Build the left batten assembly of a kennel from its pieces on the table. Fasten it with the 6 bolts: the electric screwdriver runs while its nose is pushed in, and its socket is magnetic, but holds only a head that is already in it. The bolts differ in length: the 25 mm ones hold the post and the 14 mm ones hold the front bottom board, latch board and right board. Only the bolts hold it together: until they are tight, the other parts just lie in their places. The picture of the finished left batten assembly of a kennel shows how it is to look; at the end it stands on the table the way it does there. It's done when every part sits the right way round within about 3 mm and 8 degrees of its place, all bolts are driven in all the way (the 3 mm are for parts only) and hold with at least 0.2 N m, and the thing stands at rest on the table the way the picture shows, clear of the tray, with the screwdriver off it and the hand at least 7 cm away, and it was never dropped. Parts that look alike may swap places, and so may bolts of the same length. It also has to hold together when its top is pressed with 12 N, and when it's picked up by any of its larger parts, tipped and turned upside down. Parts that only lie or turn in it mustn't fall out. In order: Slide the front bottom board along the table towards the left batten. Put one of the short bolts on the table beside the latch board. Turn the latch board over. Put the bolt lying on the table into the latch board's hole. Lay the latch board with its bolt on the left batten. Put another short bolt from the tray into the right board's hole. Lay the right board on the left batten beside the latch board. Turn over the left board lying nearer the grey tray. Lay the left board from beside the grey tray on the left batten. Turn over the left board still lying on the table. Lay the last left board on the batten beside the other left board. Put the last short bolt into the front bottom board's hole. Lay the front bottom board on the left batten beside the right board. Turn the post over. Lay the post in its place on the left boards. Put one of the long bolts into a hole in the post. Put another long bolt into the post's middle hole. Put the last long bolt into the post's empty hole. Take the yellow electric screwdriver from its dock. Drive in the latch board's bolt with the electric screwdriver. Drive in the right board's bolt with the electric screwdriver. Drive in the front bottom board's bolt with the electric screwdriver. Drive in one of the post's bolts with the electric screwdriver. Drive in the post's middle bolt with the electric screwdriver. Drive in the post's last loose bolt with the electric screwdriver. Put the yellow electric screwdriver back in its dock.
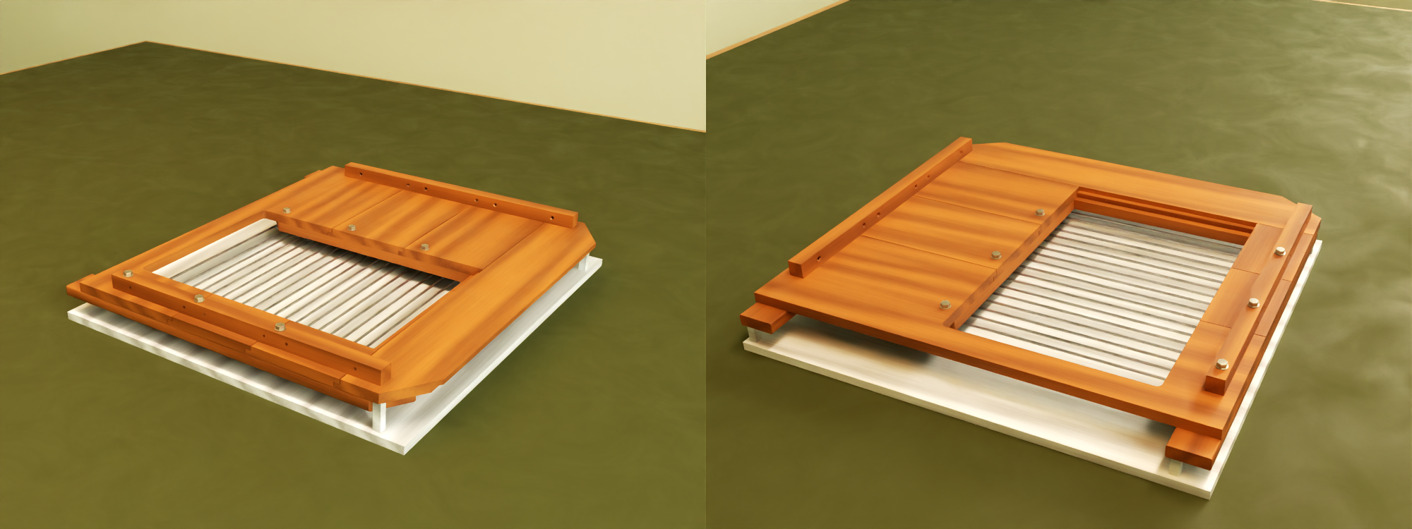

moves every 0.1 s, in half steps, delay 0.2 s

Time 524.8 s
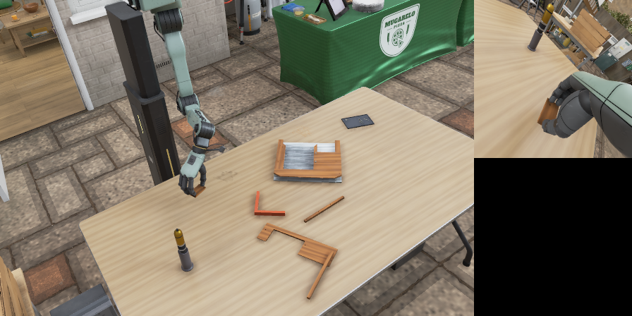C539 R425812589499600499439499421046t519525648i527589650m505593650r484587645e413771696

R551488534502444499500
R552488531500444500500
R552490531499444498500
R550492532501444498500
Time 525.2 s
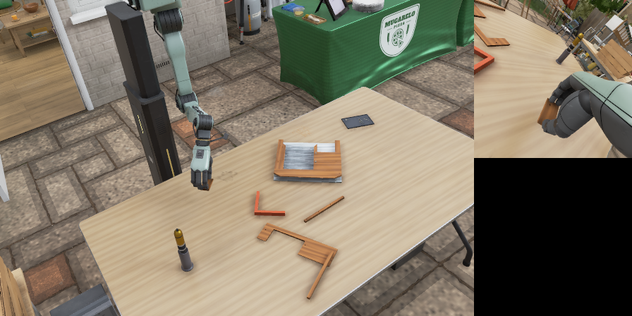C539 R437809597499600500482499402046t519525648i527589650m505593650r484587645e410773705

R550492532501446498500
R550492532501446498500
R552494531502444499500
R552496531502444499500
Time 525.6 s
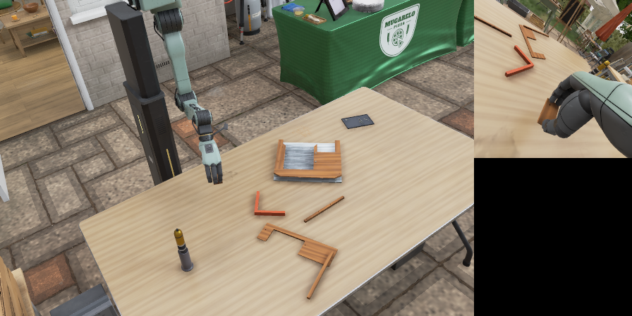C539 R449807604499600499524499403046t519525648i527589650m505593650r484587645e409774710

R552496531502444499500
R550498532501444498500
R550500532503444497500
R550500532504444499500
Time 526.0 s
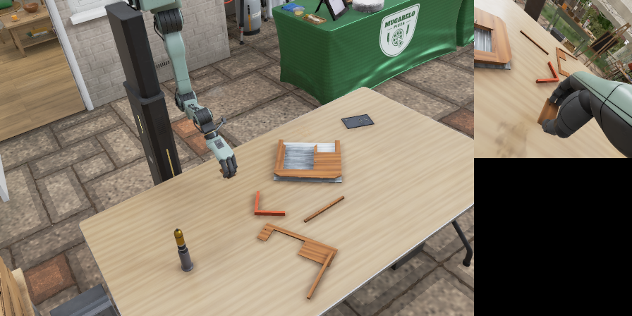C539 R460806612499600499562500422046t519525648i527589650m505593650r484587645e409773710

R552498531502444499500
R552500531502446499500
R552500531502446499500
R550500532502444499500
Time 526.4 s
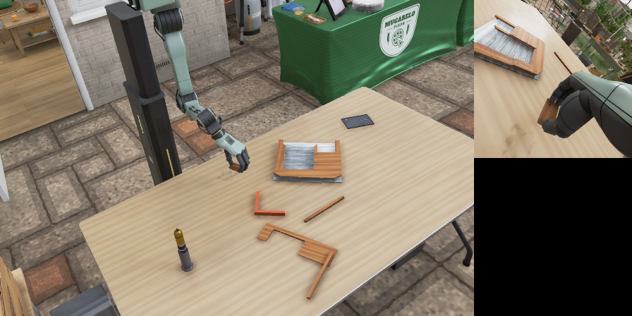C539 R472806619499600499589501455046t519525648i527589650m505593650r484587645e411773706

R552498531502444499500
R552500531502444499500
R553502533502444501500
R552502531502444501500
